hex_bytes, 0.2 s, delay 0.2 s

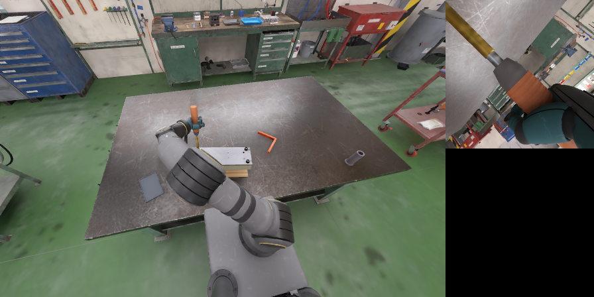R -75 480 512, 91 19 38, -42 23 88, 0, tips 29 54 86, 16 30 59, 5 29 58. Base. Camera 1543, 0 81 59, 100 0 0

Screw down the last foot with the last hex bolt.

7F67FB7FF800800800FFF7F48127F4800800800800800800800800800
